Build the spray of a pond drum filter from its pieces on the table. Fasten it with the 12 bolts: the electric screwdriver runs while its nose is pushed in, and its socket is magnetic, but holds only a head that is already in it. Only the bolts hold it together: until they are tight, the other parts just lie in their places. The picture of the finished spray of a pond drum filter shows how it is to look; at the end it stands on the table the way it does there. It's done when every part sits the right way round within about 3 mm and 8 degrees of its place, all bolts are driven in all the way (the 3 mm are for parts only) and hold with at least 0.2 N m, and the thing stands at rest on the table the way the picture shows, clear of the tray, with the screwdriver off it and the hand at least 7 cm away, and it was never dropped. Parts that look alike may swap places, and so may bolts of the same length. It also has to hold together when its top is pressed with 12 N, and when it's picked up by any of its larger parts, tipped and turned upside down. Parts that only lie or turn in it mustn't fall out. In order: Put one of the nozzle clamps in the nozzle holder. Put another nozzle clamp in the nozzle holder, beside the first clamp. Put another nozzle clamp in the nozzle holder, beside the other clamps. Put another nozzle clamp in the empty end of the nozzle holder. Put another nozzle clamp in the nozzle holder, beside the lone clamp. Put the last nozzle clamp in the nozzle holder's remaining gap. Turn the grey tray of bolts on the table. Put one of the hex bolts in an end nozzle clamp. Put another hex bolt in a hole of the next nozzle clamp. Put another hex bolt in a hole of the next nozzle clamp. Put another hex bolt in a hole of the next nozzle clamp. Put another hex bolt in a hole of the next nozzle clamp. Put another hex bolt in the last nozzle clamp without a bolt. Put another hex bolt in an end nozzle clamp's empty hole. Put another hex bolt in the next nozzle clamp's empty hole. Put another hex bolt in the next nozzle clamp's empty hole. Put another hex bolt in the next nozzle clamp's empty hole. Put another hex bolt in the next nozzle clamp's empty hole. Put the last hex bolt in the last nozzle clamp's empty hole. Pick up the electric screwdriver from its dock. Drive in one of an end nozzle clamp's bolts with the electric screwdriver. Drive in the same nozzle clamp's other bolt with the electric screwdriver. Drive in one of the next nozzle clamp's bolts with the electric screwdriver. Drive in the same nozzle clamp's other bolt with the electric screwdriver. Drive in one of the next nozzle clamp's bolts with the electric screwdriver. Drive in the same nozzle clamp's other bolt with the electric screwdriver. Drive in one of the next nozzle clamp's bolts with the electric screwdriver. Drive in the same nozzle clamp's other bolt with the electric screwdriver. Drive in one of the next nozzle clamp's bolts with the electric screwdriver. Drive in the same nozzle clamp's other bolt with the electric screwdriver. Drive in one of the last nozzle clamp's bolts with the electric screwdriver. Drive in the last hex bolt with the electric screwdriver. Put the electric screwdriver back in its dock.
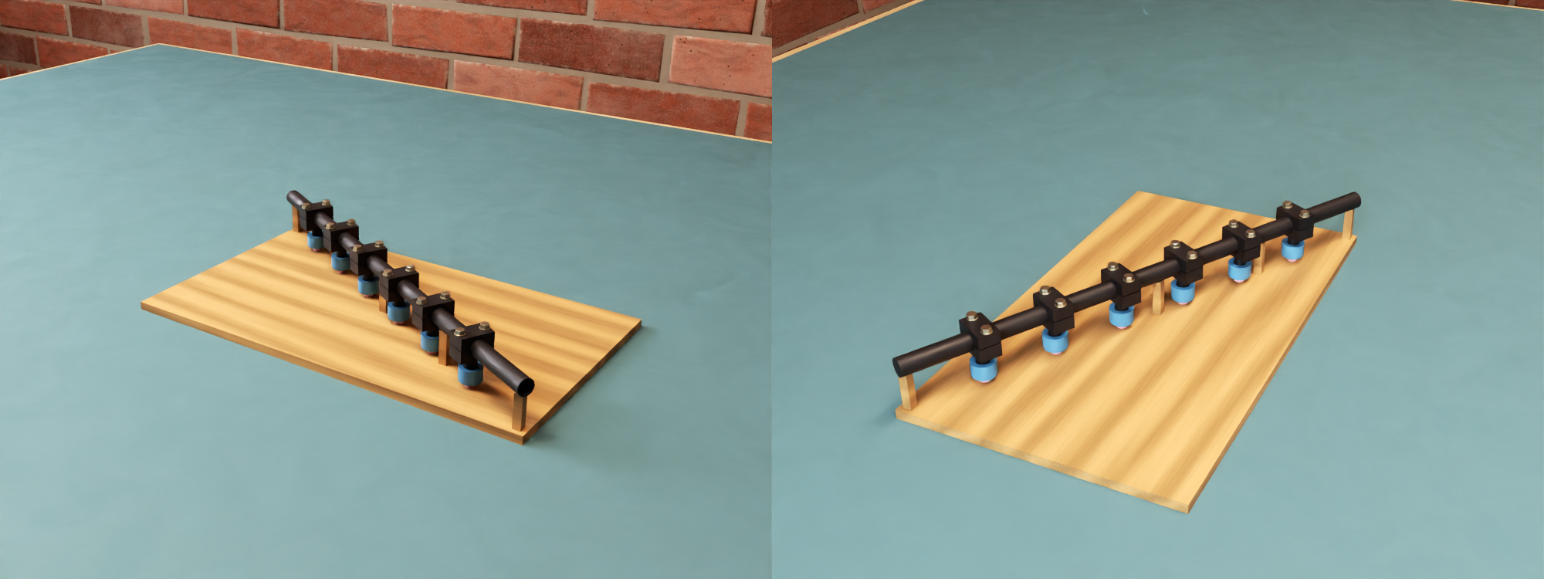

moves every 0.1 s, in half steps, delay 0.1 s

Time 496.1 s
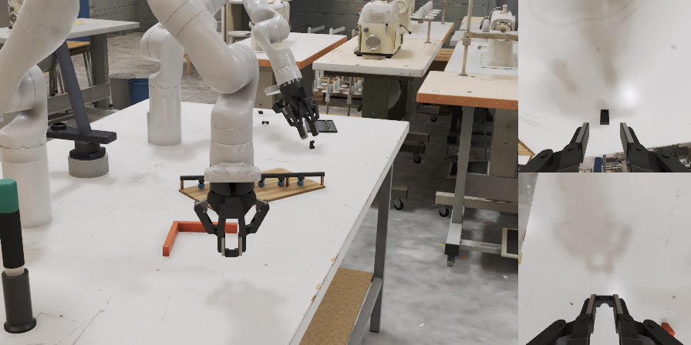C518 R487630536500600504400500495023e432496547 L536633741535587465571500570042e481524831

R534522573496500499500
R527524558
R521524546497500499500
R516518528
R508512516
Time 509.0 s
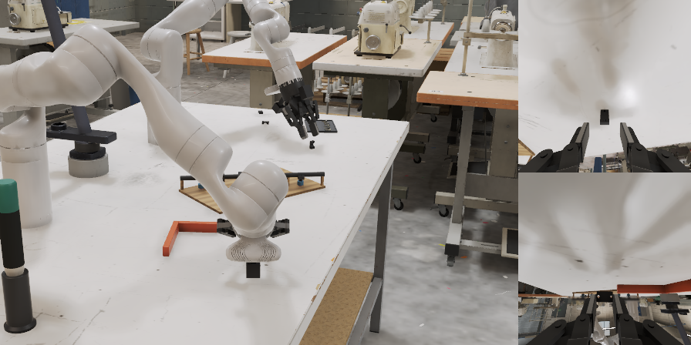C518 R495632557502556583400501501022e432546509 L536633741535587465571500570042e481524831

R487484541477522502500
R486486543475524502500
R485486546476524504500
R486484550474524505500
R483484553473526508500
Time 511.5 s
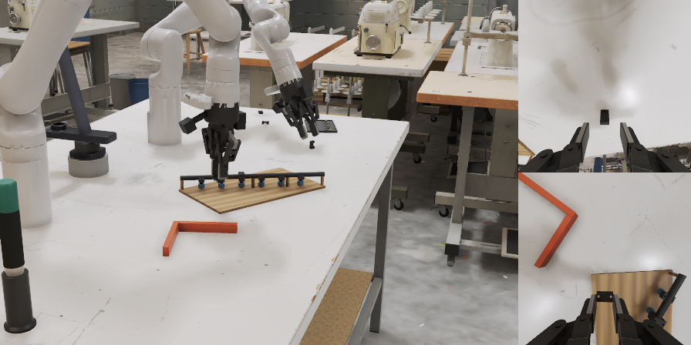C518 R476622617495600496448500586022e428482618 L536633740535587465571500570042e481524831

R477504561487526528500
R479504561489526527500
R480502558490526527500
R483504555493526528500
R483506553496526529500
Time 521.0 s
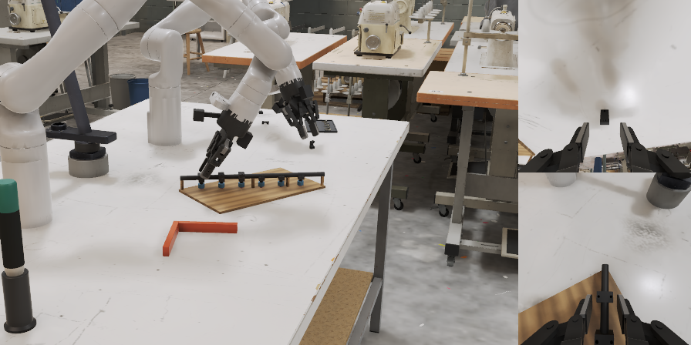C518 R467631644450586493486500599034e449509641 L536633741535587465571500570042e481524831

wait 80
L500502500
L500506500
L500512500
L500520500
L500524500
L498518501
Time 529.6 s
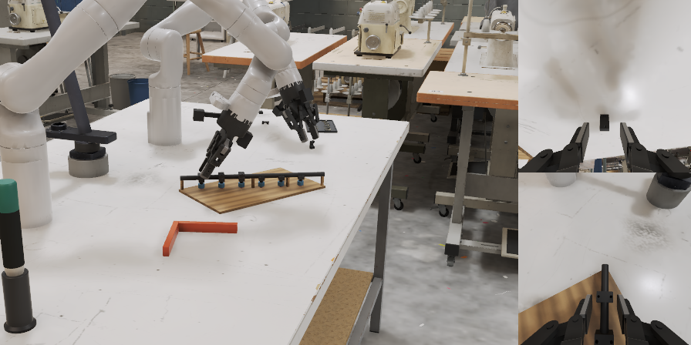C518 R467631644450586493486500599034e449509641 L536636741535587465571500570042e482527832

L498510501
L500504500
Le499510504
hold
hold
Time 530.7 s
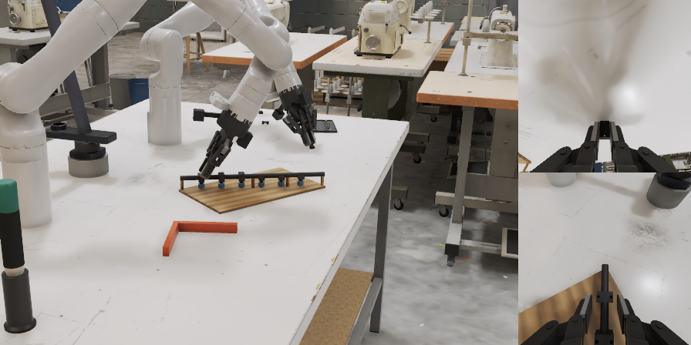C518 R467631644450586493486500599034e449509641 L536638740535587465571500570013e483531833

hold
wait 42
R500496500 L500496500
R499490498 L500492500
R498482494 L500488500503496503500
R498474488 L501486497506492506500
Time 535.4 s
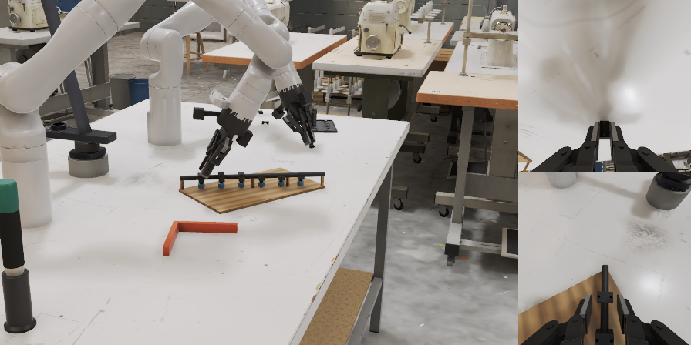C518 R467629644450586493486500599034e449509641 L536637741535587465571500571013e483530833

R495466474501500496500 L500484494510488509500
R493460458502500493500 L499484490512482515500
R483462440501500491500 L500486489515478518500
R476464426501500491500 L502488487516474522500
R473466418502500489500 L497490486517472524500
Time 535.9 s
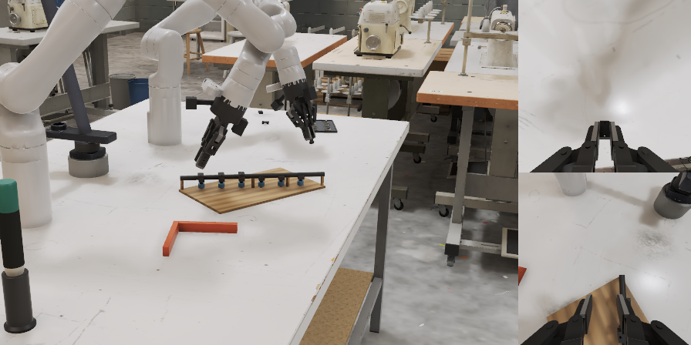C518 R464620633455589494486500599034e443499635 L536633739529593479559500580013e490519821

R478468410502500487500 L497490486517472524500e549478429
R477472411502500487500 L497490486516472526500
R472474410500500487500 L497492486512472528500
R471476406500500487500e450456454 L496494484509472526500
R470478404500500487500 L493496487509472526500
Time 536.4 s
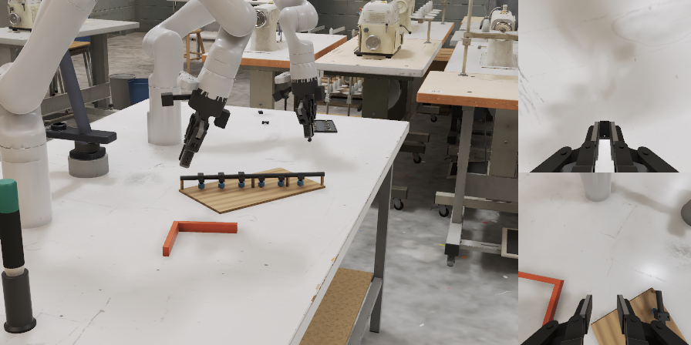C518 R458613610465594496486500599034e431485621 L535631735510599496537500593013e501513804

R470480404500500487500 L493496487509472526500
R470480411502498487500 L493496487508472527500
R471480413502498487500 L495498487506472528500
R473480414500500487500 L493500487504472528500
R475482411500500487500 L493502487502470529500
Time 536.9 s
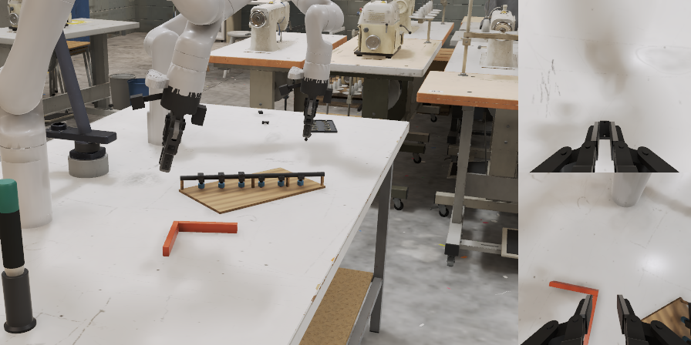C518 R450608586476597497486500599034e417475607 L534629732487599502512500599013e510517794

R472486410500500487500 L495502485501470527500
R470490411502500489500 L495504487499472528500
R470492411502500489500 L493504487497472527500
R472494410500500487500 L492504488497472527500
R473496412500500487500 L491504486495472527500
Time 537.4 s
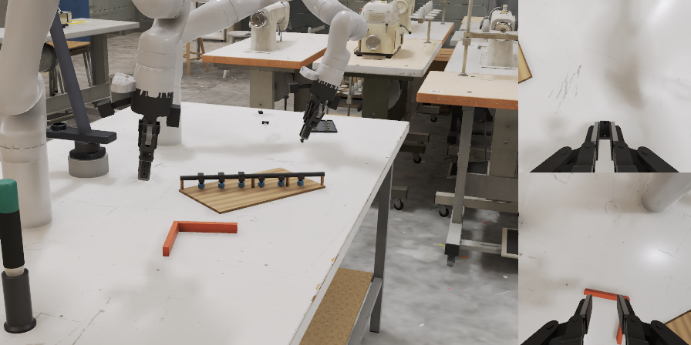C518 R443605563487599499486499599034e407471597 L532630728463593495486500599013e517526791

R471494413500500487500e487496475 L493504486493472528500
R469494413500500487500 L495504487492472526500
R473494425500500489500 L496506484490472527500
R481496435501502491500 L496508482488472526500
R488500453500500494500 L494510483488472526500
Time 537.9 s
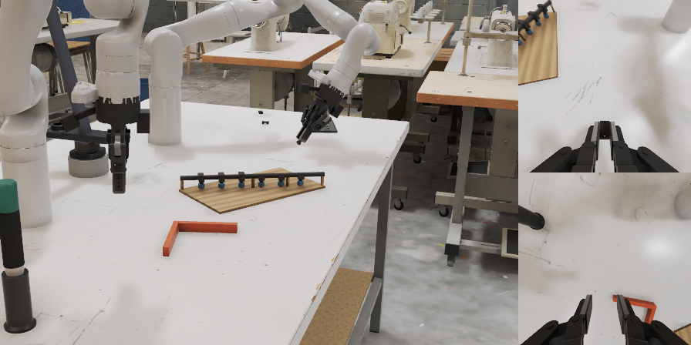C518 R435603542498600499485500599034e403470589 L530630724445581477461500592013e521537793

R489502470 L496510482488472526500
R495502487499500498500 L498512484485474524500
L502516487483474523500
R500500500 L502518487482474521500e493574541
L497518486484476521500
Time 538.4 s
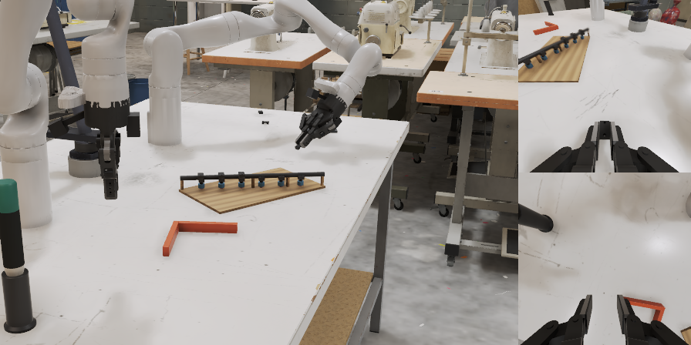C518 R434604536500600499486501599034e404470586 L530634720438563454441500580013e522552801

L499516490486480515500
L499514490488486513500
L498512494492492507500
L499510496497496503500
hold
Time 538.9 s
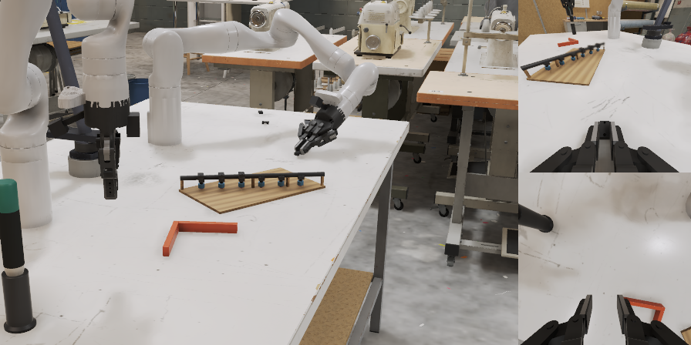C518 R434604536500600499486501599034e404470586 L529637717438550440430500572013e520565807

hold
L500500500500500500500
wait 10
L500502500
hold
L498506501
L498506501
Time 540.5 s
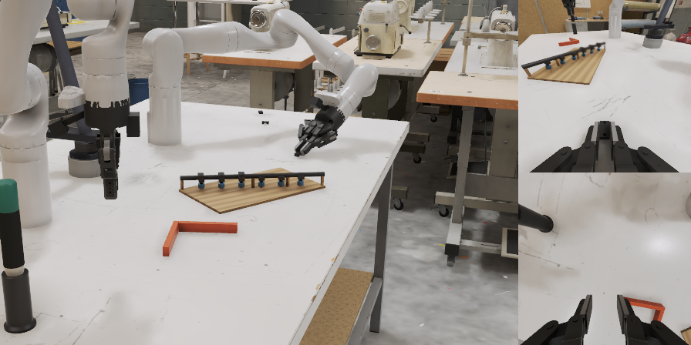C518 R434604536500600499486501599034e404470586 L529638717438550440430500571013e520566808

L498506501
hold
L500502500
L500502500500500500529
hold
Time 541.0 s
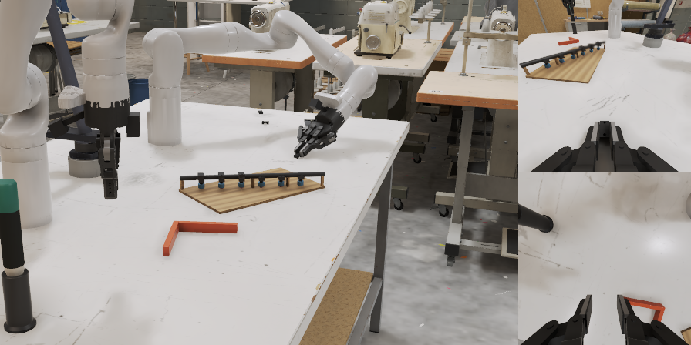C518 R434604536500600499486501599034e404470586 L529639717438550439430500571013e520567808

hold
hold
hold
hold
hold
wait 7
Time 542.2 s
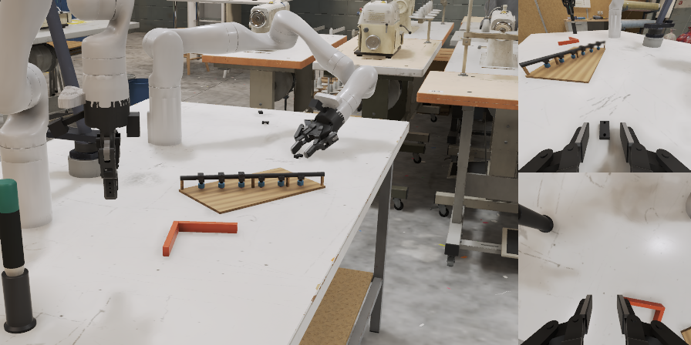C518 R434604536500600499486501599034e404470586 L529639717438550440430500571042e520567808

L502498499
L502496499
L502492499501502497500
L500490500503508497500
L499490498506514494500
L497492499509520490500
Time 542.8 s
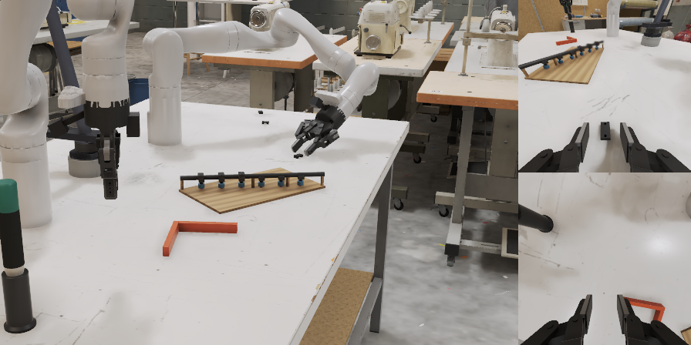C518 R434604536500600499486501599034e403470586 L529638717437552442432500574042e521565807

L498494501510526488500
L498496501512528485500
L497498499511530483500
L497496499510532481500
L496498499510532481500
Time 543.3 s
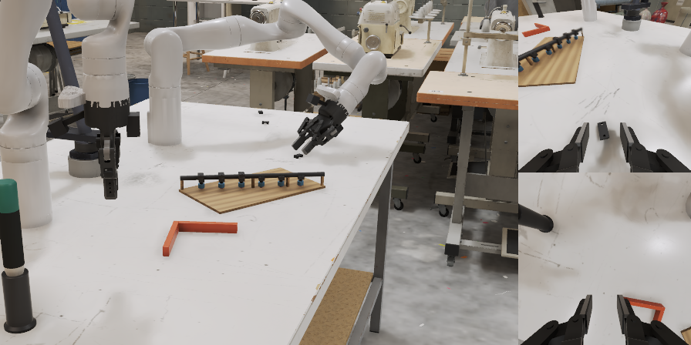C518 R434604536500600499486501599034e404470586 L529636717434565463452500587042e526557796

L498496501510530481500
L498498501508530480500
L498498501506532481500
L498498501506532481500
L499498498505530479500
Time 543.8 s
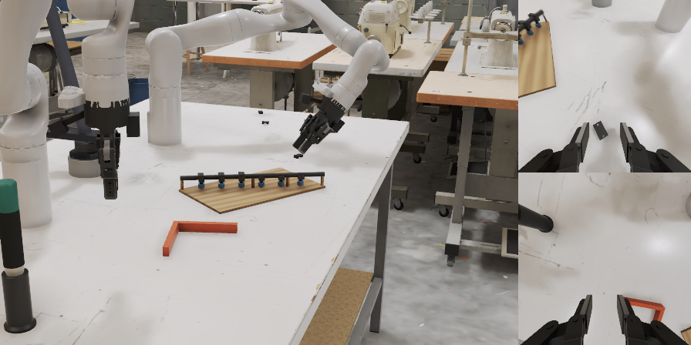C518 R434604536500600499486501599034e404470586 L528636717439578486478500598042e528547785

L499498498503530480500
L499498498501532478500
L499500498501532478500
L501500497499530479500
L500500500499530479500e494476494
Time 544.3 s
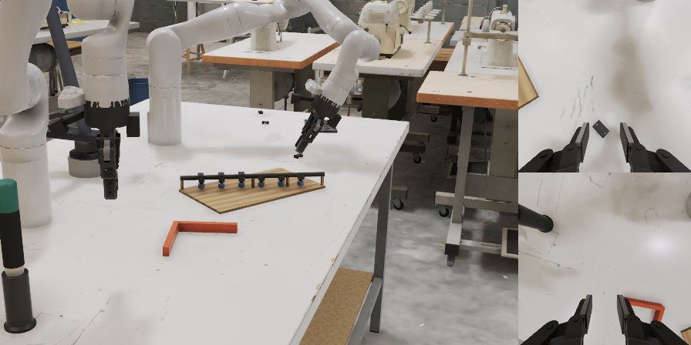C518 R434604536500600499486501599034e404470586 L528636717453588503506500600042e527538778

L499500498497530480500
L497500499497530480500
L499500498495530480500
L499498496493530481500
L501498497493530479500
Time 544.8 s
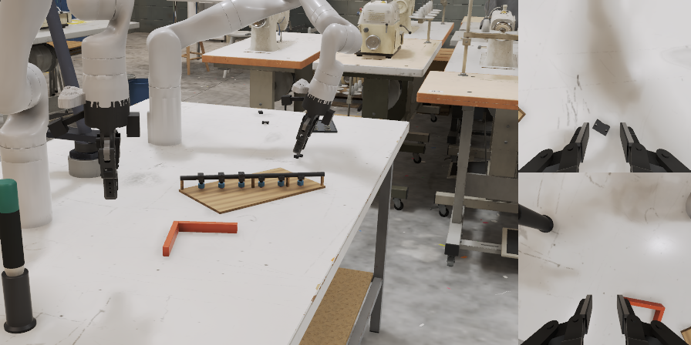C518 R434604536500600499486501599034e404470586 L528636717471595510533500594042e525531776

L499500498491530480500
L499500496489530483500
L499500498489530483500
L499500498489530483500
L499502498488528485500
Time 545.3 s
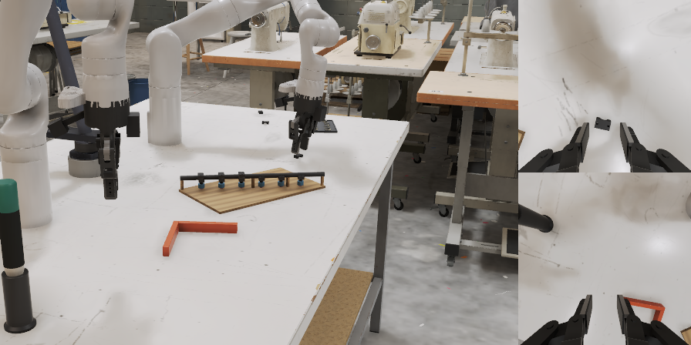C518 R434604536500600499486501599034e404470586 L528636716490599507557500582042e521525780

L497502499489524487500
L498502501492520490500
L498500501494514494500
hold
L500500500497502499500
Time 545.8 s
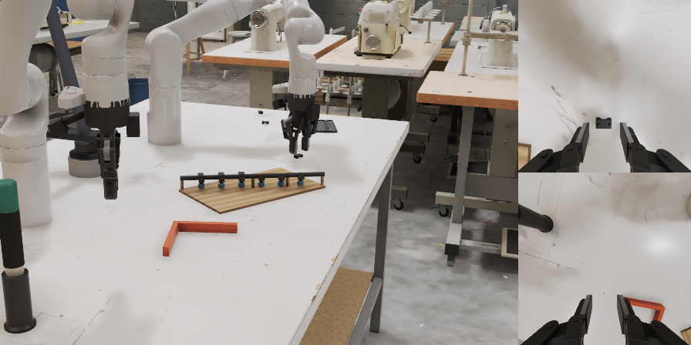C518 R434604536500600499486501599034e404470586 L527637716500600501571500570042e518523785

hold
hold
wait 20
L498504501
L497508499500502500500
L497512499
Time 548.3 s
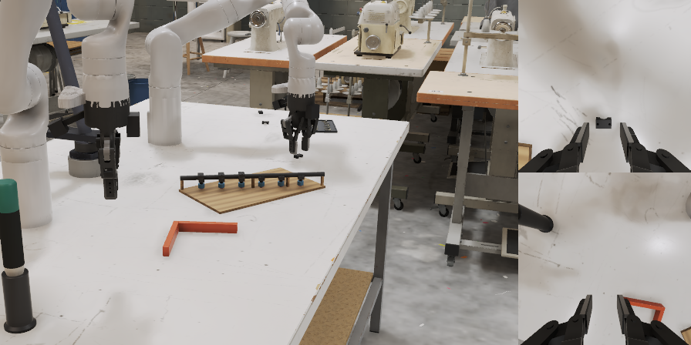C518 R434604536500600499486501599034e404470586 L527637716500600500571500570042e518523786

L499510498
L500510500
L500506500
hold
hold
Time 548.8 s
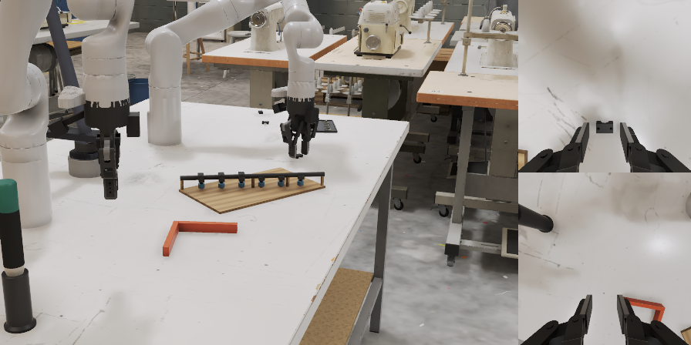C518 R434604536500600499486501599034e404470586 L527639716500600500572500569042e519525786

L501500502500500500470
hold
hold
hold
hold
hold
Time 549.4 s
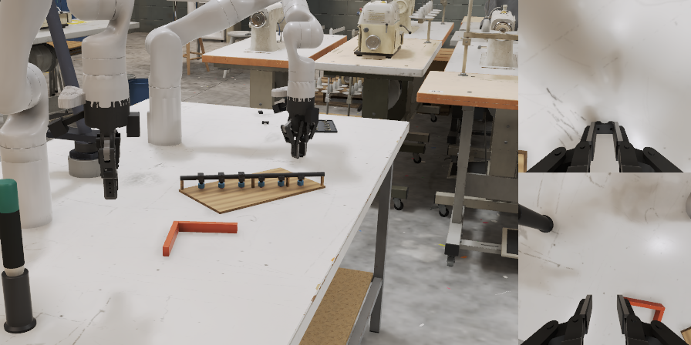C518 R434604536500600499486501599034e404470586 L527639716500600500572500569022e519525786

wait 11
L500498500
L500496500
L500488500
L501478496500498500500
L502468482500494500500e496484489
L499462467500488500500
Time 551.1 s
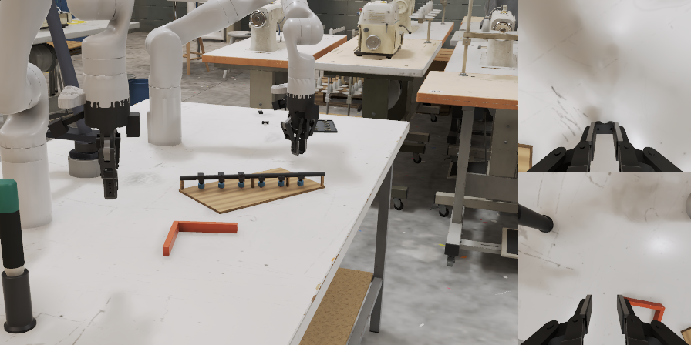C518 R434604536500600499486501599034e404470586 L527636715500600500571500570023e518523786

L497462450502480499500
L498468435502474499500
L498472422500470500500
L496474417500468500500e510488426
L496474417500466500500
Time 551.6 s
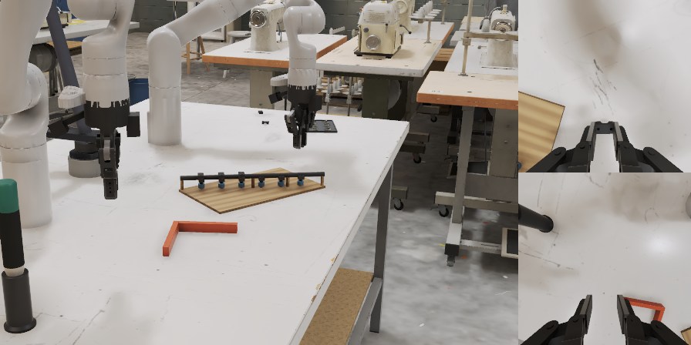C518 R434604536500600499486501599034e404470586 L526628700500600500555499584023e519517773

L496478417500466500500
L496484417498466501500
L496488417498466501500
L498490416500466500500
L497492414499468498500
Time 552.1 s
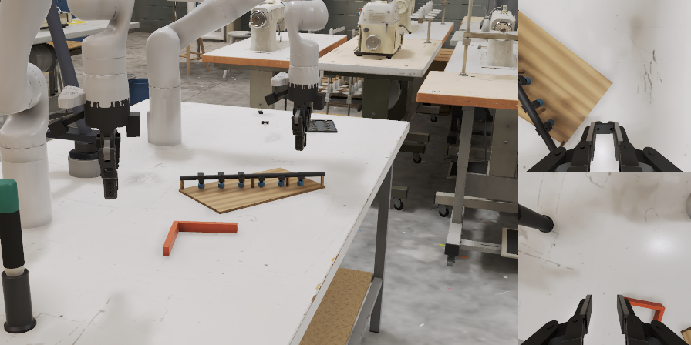C518 R434604536500600499486501599034e403470586 L525623678500600500526500597023e520515753

L496498417499468498500e500510422
L496502418499466498500
L495508425500470500500
L494508436498474501500
L496514455498480501500
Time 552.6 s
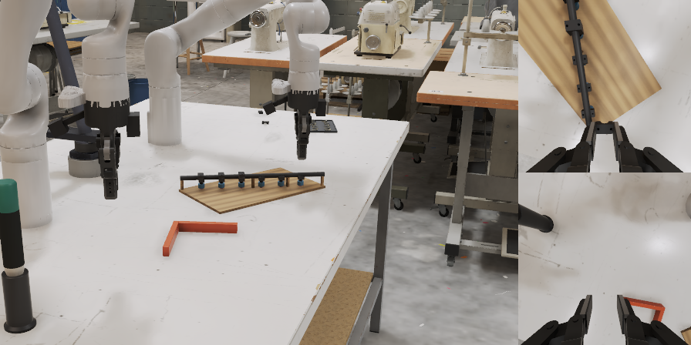C518 R434604536500600499486501599034e403470586 L524623657500600501498499600023e519517732

L500514470497488499500
L500518483499494498500
L502514493
L499510498500498500500
hold
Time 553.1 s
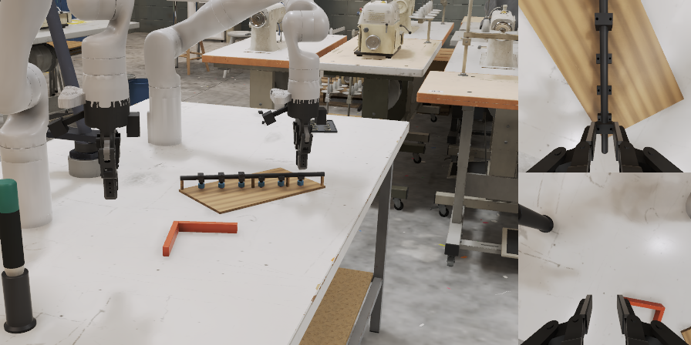C518 R434604536500600499486501599034e403470586 L524627651501600500489500599023e519520725

hold
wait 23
L500502500
L500506500501500502500
L500512500
L502514499501502502500
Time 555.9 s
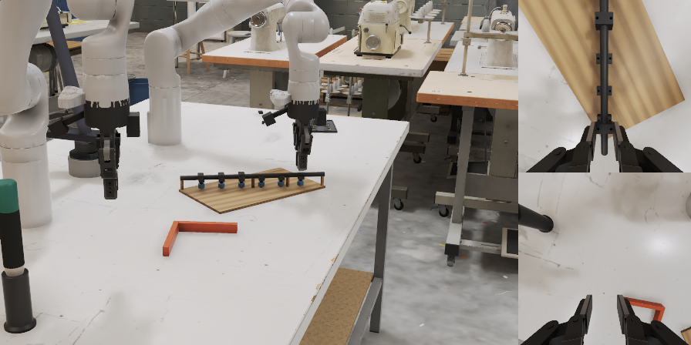C518 R434604536500600499486501599034e404470586 L524627651500600500489500599023e519520725

L502512499
L500510500
L497508499
hold
hold
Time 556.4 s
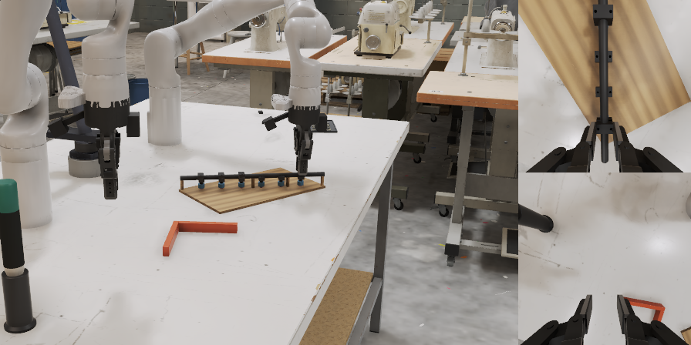C518 R434604536500600499486501599034e403470586 L524630651499600500489499599023e520522724

L500500500
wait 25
L500500500500500500514
L500500500500500500511
hold
hold
hold
hold
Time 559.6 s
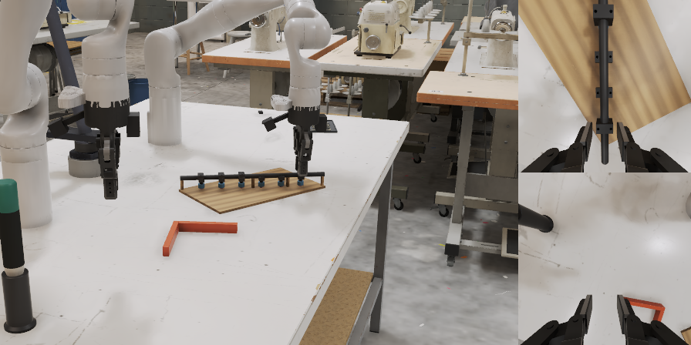C518 R434604536500600499486501599034e404470586 L524631651499600500489499599034e520522724

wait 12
L499494498
L500488500
L501480504500498500500
L499476515500496500500
L497474533500492500500
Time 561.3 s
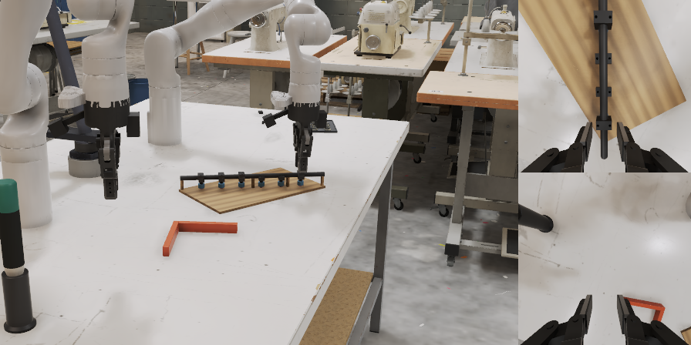C518 R434604536500600499486501599034e404470586 L524628651499600501489499599034e520521724

L495476553500488500508e495470551
L496484572500482500500
L492488584500480500500
L489492593500478500500
L490492597500476500500
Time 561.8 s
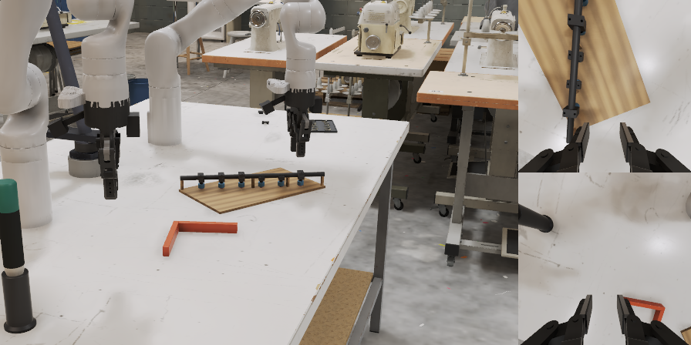C518 R434604536500600499486501599034e404470586 L522623668500600500475500597042e517512738

L492492596500476500500e478466582
L491492594501476502500
L489496595501476502500
L488498598501476502500
L490498597500476500500
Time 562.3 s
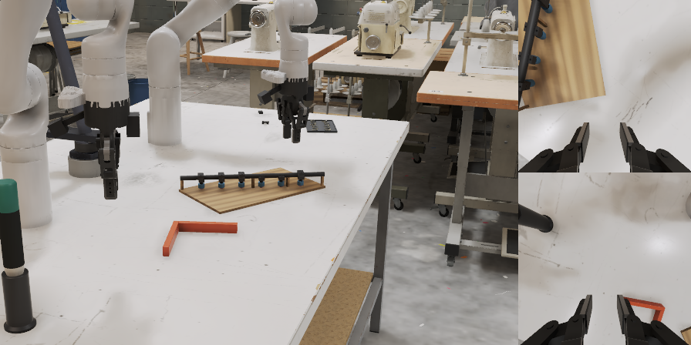C518 R434604536500600499486501599034e404470586 L520621693500600500454500589042e510502758

L493498598500476500500
L490500597500476500500
L489502595500476500500
L489502593500476500500
L489502595501476502500e453486566
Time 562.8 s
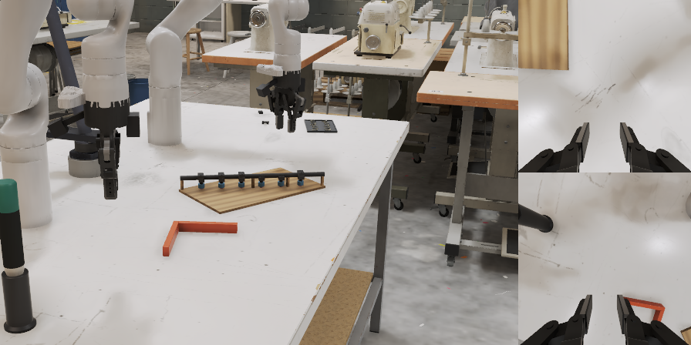C518 R434604536500600499486501599034e404470586 L517621718500600500436500577042e498494776

L489500595501476502500
L488500598500476500500
L486504598500476500500
L486506598500476500500
L488506598500476500500
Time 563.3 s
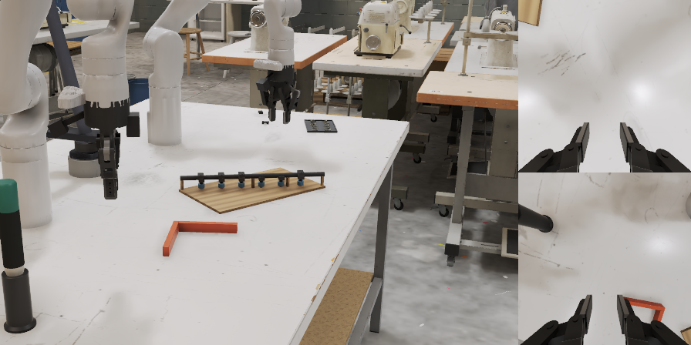C518 R434604536500600499486501599034e404470586 L514622743500600500421500561042e484490792

L488508598500476500500
L488510596500476500500e449502548
L489512595502476499500
L488512596502476499500
L488512596500476500500
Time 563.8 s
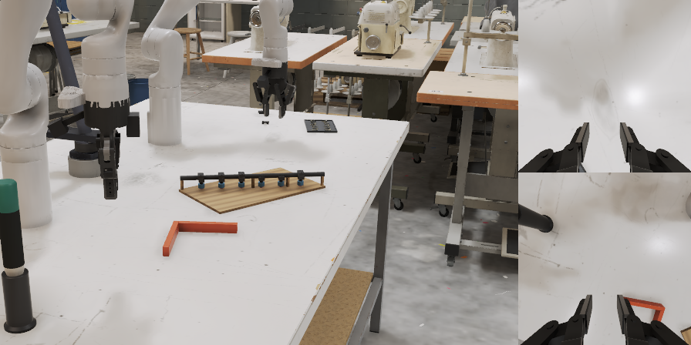C518 R434604536500600499486501599034e403470586 L511625768500600500410500543042e470489804

L489514600500474500500
L491516601500474500500
L491514601502476499500e460518542
L490516597502478499500
L490518584500480500500
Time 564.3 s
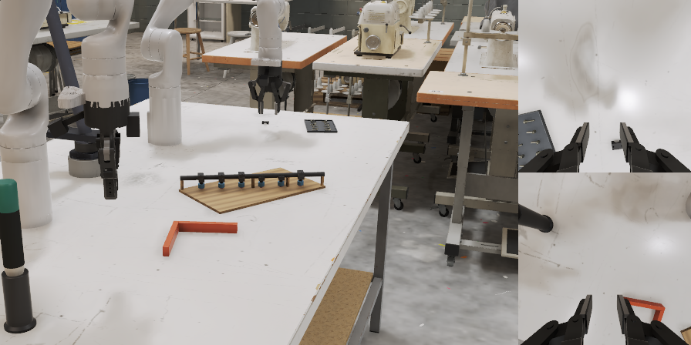C518 R434604536500600499486501599034e403470586 L508628794500600500402500522042e458492815

L488520568500482500500
L490520550502486499500
L495520534503492501500
L500516517502496499500
L501510508
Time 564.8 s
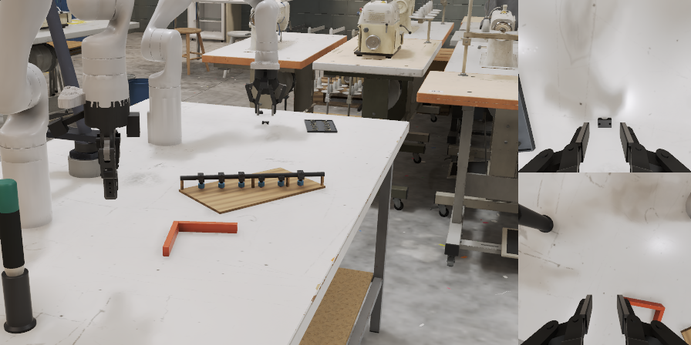C518 R434604536500600499486501599034e404470586 L506633808500600500400500510042e453497822

L500504500500500500500
hold
hold
hold
hold
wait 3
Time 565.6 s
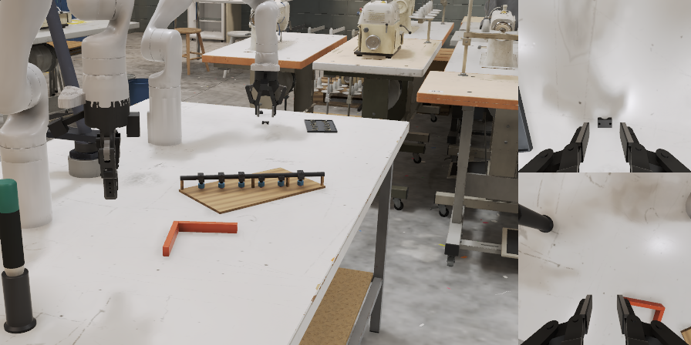C518 R434604536500600499486501599034e403470586 L506634809500600500400500509042e453498822

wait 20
L499504503
L499508503
L501514502
L503518501
L501520502
L501516502
